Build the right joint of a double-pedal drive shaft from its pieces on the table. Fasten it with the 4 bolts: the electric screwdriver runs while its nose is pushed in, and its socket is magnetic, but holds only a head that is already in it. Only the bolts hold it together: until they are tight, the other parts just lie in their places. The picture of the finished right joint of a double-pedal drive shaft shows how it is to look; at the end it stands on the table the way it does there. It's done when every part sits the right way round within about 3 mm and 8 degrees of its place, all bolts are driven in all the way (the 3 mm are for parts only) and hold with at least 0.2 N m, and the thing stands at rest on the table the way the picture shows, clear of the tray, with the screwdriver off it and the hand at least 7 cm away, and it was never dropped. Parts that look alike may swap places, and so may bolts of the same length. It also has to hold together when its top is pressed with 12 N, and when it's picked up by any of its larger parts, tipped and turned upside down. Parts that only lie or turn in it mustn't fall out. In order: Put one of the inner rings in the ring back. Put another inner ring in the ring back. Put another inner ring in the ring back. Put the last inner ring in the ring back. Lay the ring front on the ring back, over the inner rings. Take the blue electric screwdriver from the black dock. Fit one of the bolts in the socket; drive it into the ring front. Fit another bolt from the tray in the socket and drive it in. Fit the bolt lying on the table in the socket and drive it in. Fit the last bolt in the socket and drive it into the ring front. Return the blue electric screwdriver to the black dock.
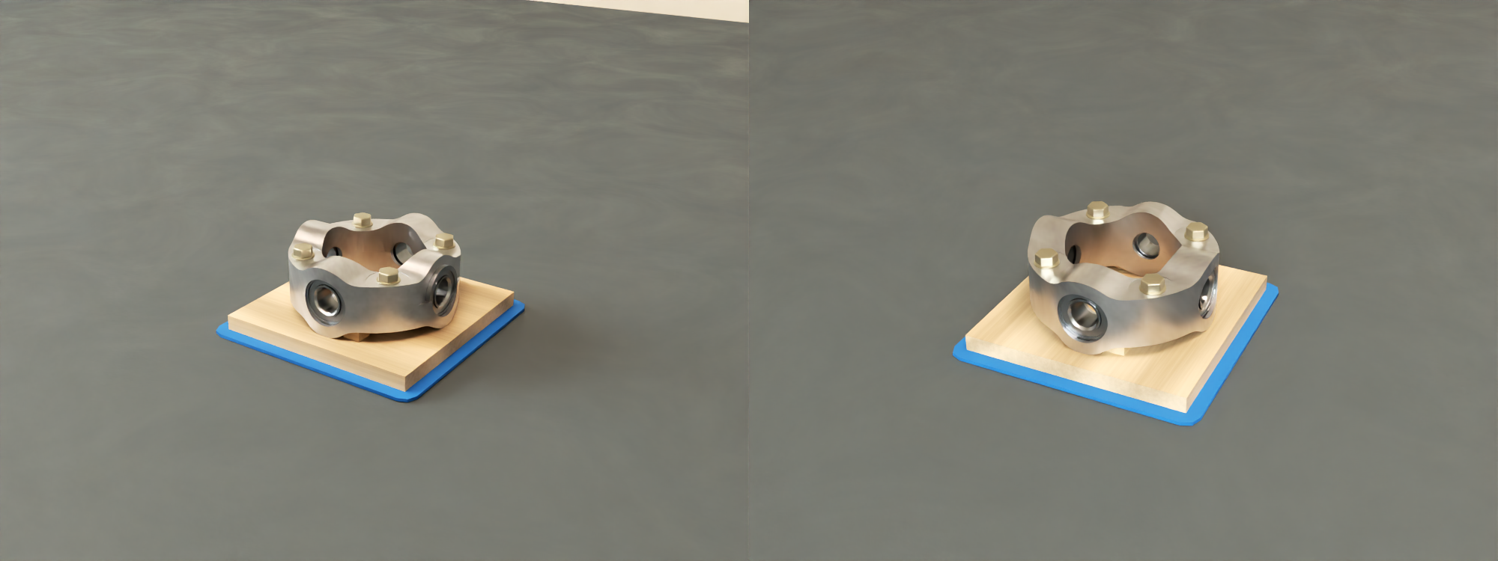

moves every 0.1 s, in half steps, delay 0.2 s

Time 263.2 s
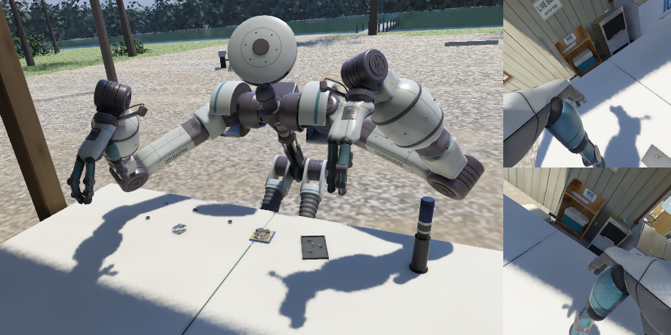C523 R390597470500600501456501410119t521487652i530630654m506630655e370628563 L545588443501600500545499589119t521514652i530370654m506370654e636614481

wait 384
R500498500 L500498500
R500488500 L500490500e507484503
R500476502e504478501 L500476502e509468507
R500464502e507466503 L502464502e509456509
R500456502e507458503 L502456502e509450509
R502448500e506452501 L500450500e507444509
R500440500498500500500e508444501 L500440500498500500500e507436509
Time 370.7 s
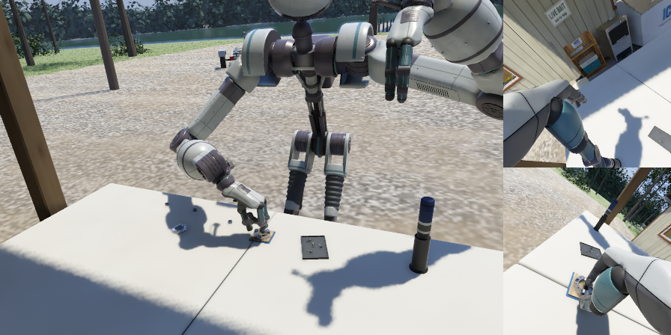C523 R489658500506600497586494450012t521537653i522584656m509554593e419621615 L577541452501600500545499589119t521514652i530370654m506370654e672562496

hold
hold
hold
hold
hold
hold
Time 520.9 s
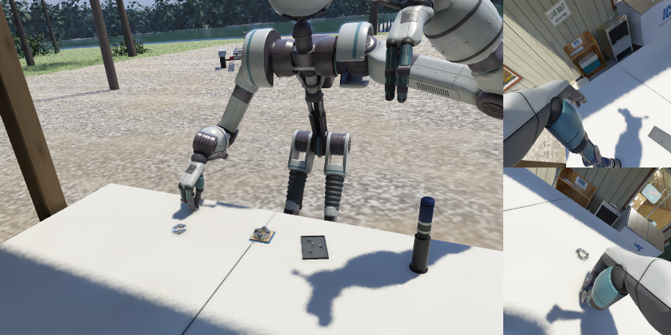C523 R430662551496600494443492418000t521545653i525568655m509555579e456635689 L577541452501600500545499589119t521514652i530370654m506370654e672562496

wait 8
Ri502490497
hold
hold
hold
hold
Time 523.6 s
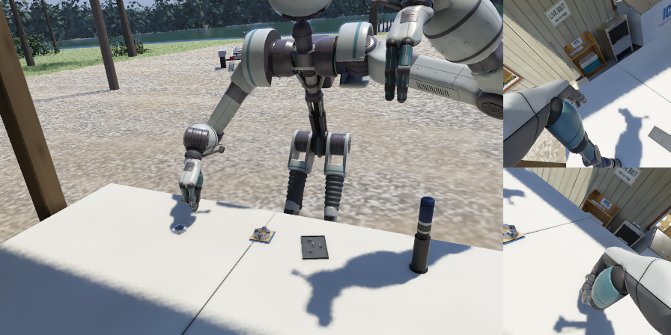C523 R435652532498600493472493404000t521545653i525568655m509556578e436631671 L577541452501600500545499589119t521514652i530370654m506370654e672562496

R542486419498462498500
R545486422498462498500
R550488430500462498500t503510497
R556492439500462498500
R563494446498462498500
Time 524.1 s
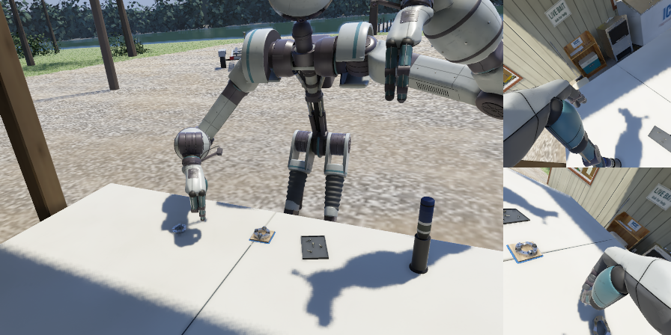C523 R446649508500600493511493401000t521545654i525567655m509556578e426630642 L577541452501600500545499589119t521514652i530370654m506370654e672562496

R571496451498464498500e510508430
R579500460500464498500
R582506469500462498500
R580506480500462498500
R576508493500462498500
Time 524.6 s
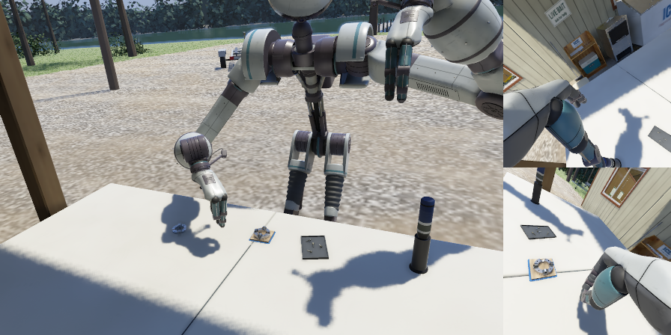C523 R465648495503600494544493410000t522546654i525568655m509556578e427630624 L577541452501600500545499589119t521514652i530370654m506370654e672562496

R573508501500462500500
R572508507502464500500
R570510510502464498500
R566512510500464498500
R560514509500466500500t501509498
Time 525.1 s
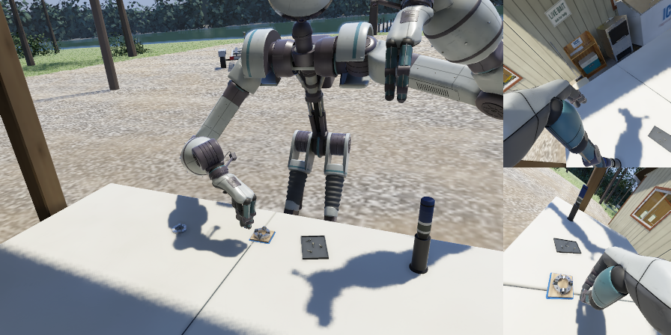C523 R483650494504600496570494429000t522546654i525568655m509556578e429630615 L577541452501600500545499589119t521514652i530370654m506370654e672562496

R552514508502472500500
R535518505502484498500
R521524503
R510522502
R504508501500500500500
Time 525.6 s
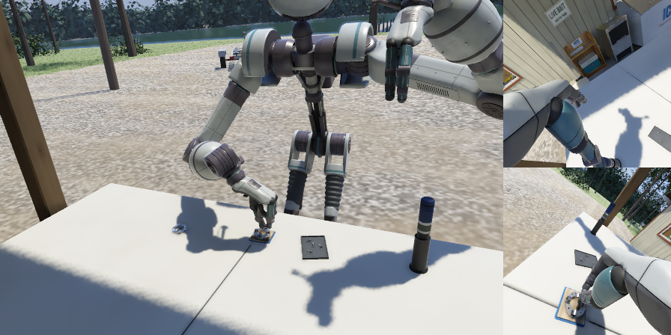C523 R499655496506600497586494450000t522545654i525568655m509556578e433632609 L577541452501600500545499589119t521514652i530370654m506370654e672562496

hold
hold
Rt502510497
hold
hold
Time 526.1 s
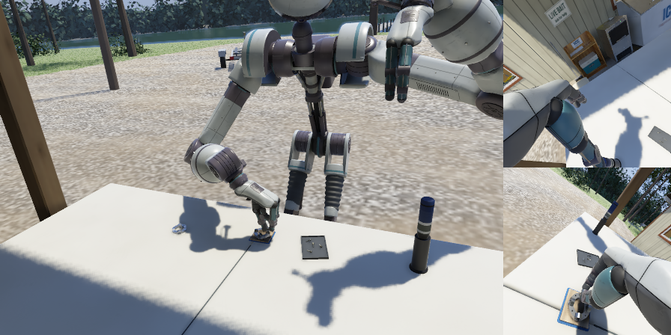C523 R500657497506600498586494450000t522545654i525568655m509556578e433632609 L577541452501600500545499589119t521514652i530370654m506370654e672562496

Rt502509497
hold
hold
hold
hold
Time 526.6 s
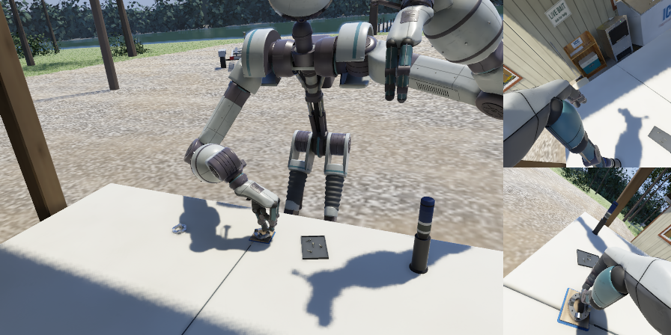C523 R500657497506600497586494450000t522545654i525568655m509556578e433632609 L577541452501600500545499589119t521514652i530370654m506370654e672562496

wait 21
R500504500500502498500
R498508500497508496500
R498510502
R500508502
R500506498500502500500
R500506498
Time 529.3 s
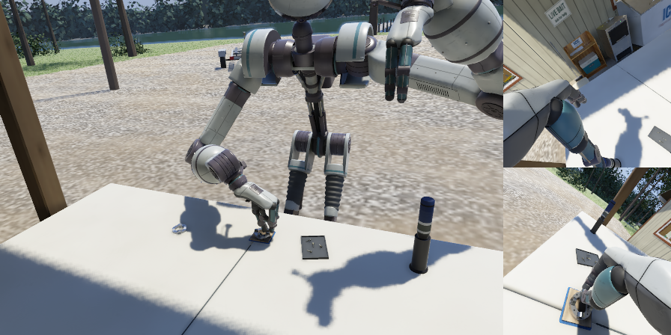C523 R499658497507600496584492447000t522545654i525568655m509556578e434634612 L577541452501600500545499589119t521514652i530370654m506370654e672562496

R498504498
R496502501
R496502501t503509498
R496502501
hold
